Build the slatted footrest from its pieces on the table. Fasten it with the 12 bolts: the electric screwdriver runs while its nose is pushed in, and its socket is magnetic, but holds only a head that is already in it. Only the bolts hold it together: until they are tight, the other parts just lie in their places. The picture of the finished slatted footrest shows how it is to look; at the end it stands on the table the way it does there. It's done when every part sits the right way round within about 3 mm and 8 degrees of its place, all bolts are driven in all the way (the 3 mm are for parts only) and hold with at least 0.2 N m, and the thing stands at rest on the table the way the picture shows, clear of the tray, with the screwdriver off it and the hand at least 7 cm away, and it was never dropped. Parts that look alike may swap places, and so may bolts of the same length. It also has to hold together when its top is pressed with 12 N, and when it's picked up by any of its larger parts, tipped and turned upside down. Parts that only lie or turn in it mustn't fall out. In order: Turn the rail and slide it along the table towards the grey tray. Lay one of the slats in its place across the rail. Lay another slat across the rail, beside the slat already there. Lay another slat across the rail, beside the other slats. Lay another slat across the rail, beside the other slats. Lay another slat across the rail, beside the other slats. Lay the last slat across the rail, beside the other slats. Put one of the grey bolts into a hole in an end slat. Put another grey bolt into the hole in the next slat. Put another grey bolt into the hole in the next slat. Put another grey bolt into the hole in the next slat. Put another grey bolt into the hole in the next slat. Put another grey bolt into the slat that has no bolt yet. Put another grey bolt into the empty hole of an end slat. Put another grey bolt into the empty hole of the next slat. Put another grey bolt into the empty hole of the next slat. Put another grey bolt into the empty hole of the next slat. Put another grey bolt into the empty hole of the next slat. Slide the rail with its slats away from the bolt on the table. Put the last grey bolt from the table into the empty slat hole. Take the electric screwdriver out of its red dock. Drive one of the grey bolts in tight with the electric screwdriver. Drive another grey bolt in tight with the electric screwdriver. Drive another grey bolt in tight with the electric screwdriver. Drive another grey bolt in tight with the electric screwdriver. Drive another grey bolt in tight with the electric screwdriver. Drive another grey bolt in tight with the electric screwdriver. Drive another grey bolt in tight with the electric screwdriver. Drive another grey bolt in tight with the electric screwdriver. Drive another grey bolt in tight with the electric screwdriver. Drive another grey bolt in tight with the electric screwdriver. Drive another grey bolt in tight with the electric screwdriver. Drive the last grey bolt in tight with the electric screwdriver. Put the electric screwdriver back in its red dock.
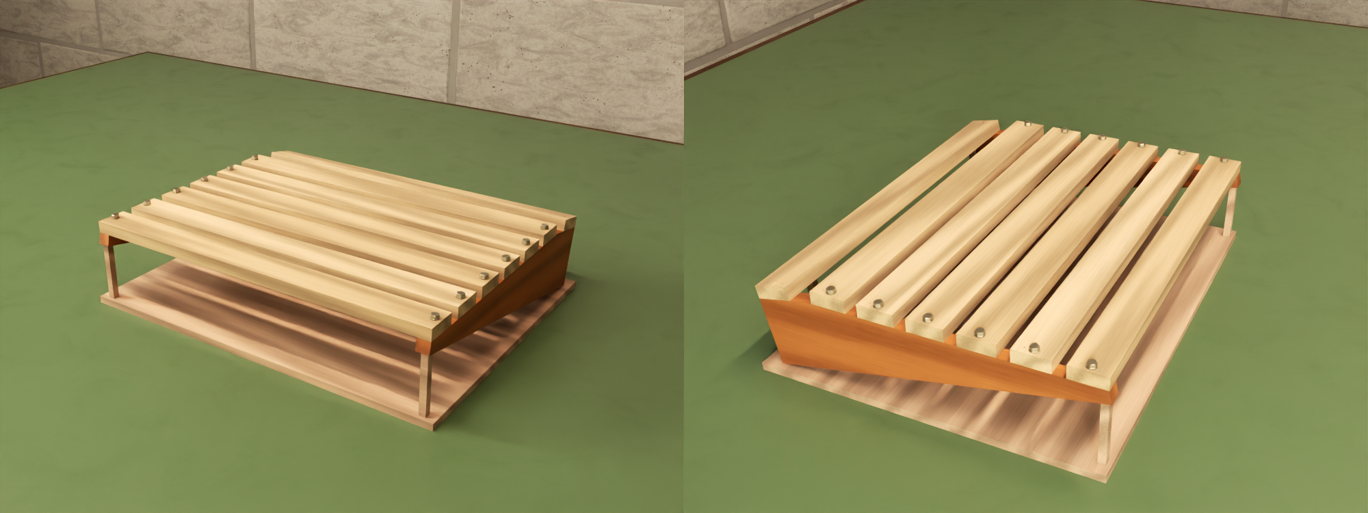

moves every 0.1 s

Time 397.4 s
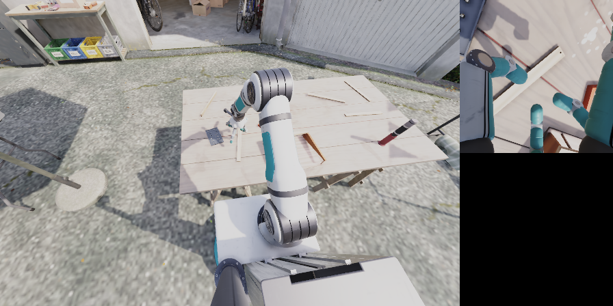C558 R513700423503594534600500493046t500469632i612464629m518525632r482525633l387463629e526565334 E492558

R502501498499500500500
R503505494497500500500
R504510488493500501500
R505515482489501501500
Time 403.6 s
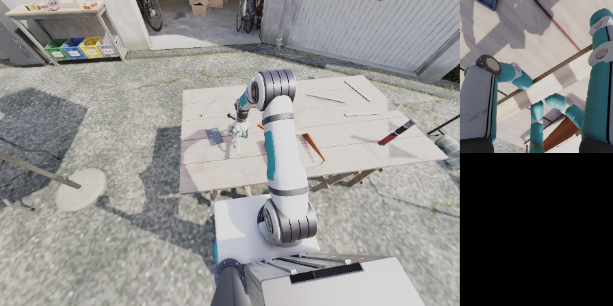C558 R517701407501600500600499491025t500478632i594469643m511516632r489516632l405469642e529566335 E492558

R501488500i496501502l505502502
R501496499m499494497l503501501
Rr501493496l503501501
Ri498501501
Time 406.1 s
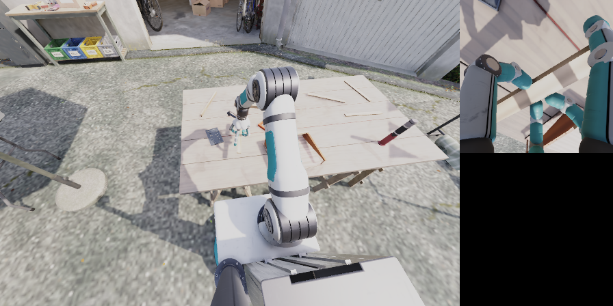C558 R517698406501600500600499491025t500477632i589471645m512516632r489516632l411471645e529564334 E492558

hold
hold
hold
Rr499493497
hold
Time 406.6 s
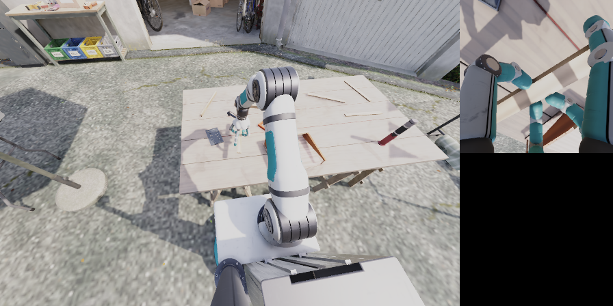C558 R517698406501600500600499491025t500478632i589471645m512515632r488515632l411471645e529564334 E492558

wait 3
R502498498501501501500
R506496494504505502500
R513494490507510503500
R523493484511516505500
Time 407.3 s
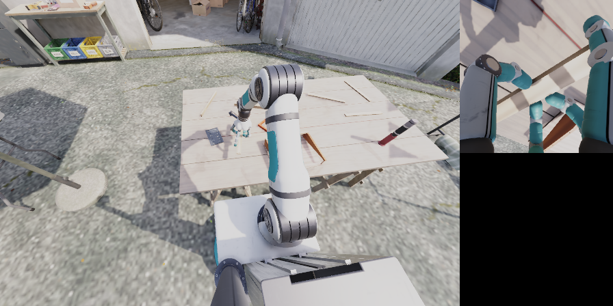C558 R519697405499600503599501486025t500478632i589471645m512515632r488515632l411471645e531560331 E492558

R532492481514520506500r498493497
R538492480514520507500
R539492481513518507500
R534494485509513505500
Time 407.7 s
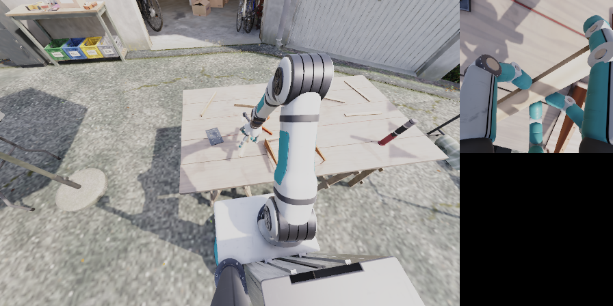C558 R534694398493596526590518459025t500477632i589471645m512515632r488515632l411471645e539550322 E492558

R527495490506509504500
R522497493504506503500
R520497493504505503500
R520497493504505503500
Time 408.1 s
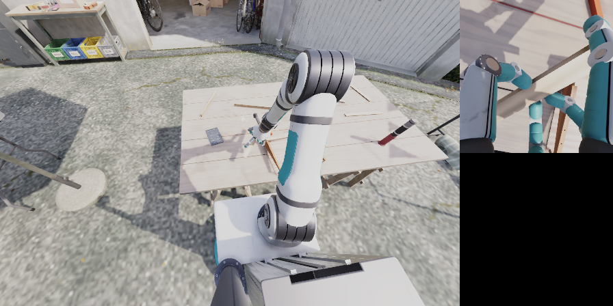C558 R543692394491594534584526452025t500477632i589471645m512515632r488515632l411471645e545547319 E492558

R521497493504506503500r499494497
R521497493504506503500
R521497493504506503500
R522497492504505503500
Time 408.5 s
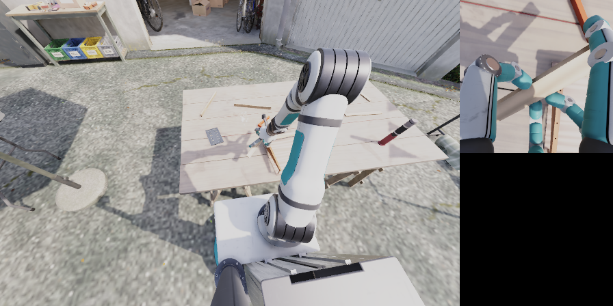C558 R552691392490591541578532446025t500478632i589471645m512515632r488515632l411471645e549546316 E492558

R522496493504505504500
R527496491505507505500
R539495488507510507500
R549494485509512509500
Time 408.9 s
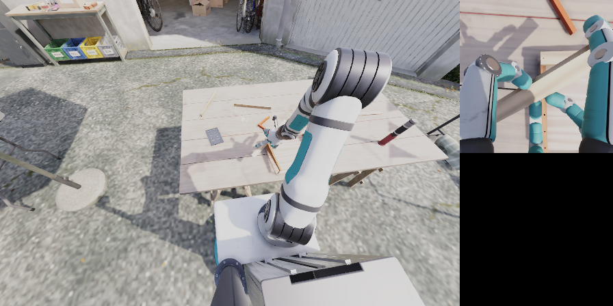C558 R564690389488587549569542441025t500478632i589471645m512515632r488515632l411471645e557545313 E492558

R554494484510513511500t500509494
R554495485509513511500
R553495486508512511500
R552495487508510510500
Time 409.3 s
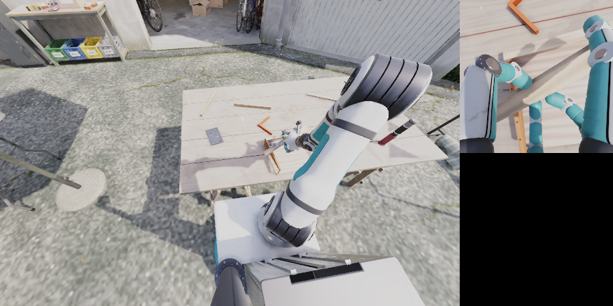C558 R586687383485577562549560437025t500478632i589471645m512515632r488515632l411471645e571547308 E492558

R553496488508509510500
R554496490507508509500
R554496493506508509500
R553496495506507508500
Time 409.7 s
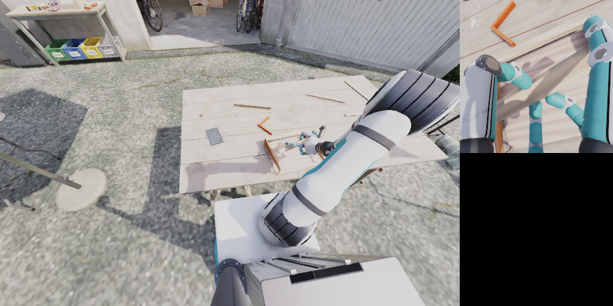C558 R609685379483568572532573439025t500478632i589471645m512515632r488515632l411471645e585552304 E492558

R554497496505506508500
R552496496505506508500
R546496496505506507500
R537497496504504506500r499494498
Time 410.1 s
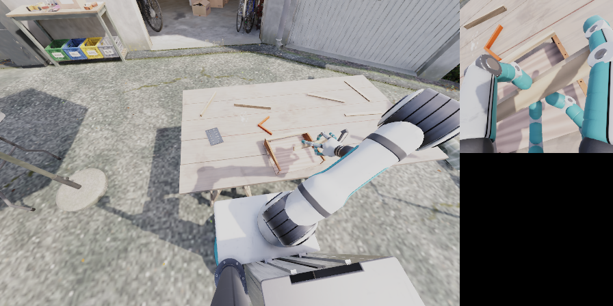C558 R631684377482560578518580443025t500478632i589471645m512515632r488515632l411471645e597560300 E492558

R526498497503503504500
R515498498502502502500
R506498499
hold
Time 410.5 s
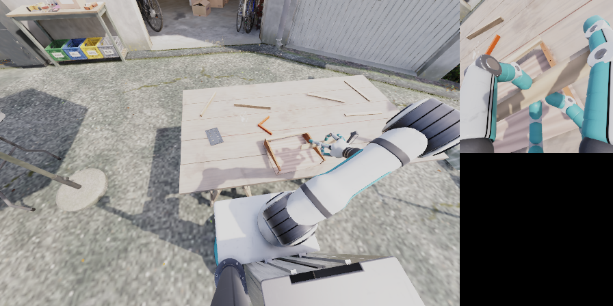C558 R639684377482557580513582444025t500478632i589471645m512516632r488515632l411471645e601563299 E492558

Rr500494497
hold
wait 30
R495500502
R488503507500500501500
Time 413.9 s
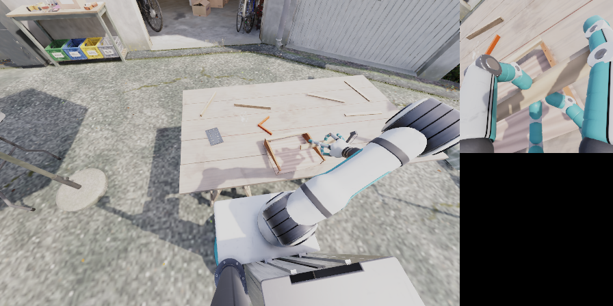C558 R637684378482557580513582445025t500478632i589471645m512516632r488515632l411471645e601563299 E492558

R478507513
R469511520501500500500r501494497
R463513524502500500500
R461514524
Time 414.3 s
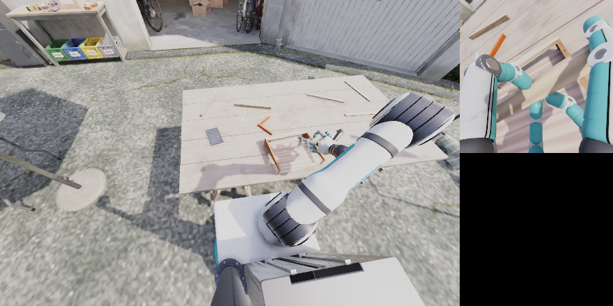C558 R625689387481556581512583446025t500478632i589471645m513515632r488515632l411471645e598564305 E492558

R461514524502500500500r500494497
R460513524
R460512525502500500500
R461511524502500501500
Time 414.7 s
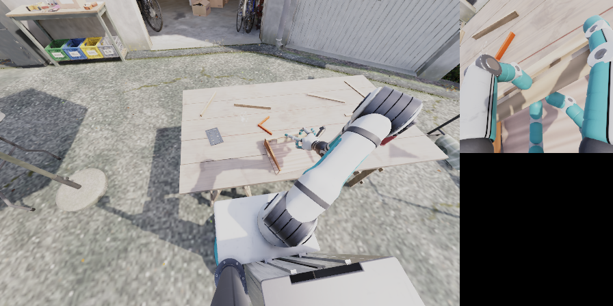C558 R608695398481554582512584448025t500478632i589471645m513515632r488515632l411471645e592567316 E492558

R467513520504500501500
R478515513508500502500
R488517506511500503500
R496514501511500503500
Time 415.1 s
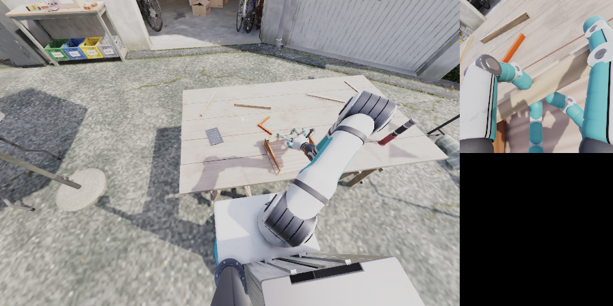C558 R600702403480543588509590458025t500478632i589471645m513515632r488515632l411471645e592576323 E492558

R499510499508501501500
R500507499
R499506500501500500500
R500506500
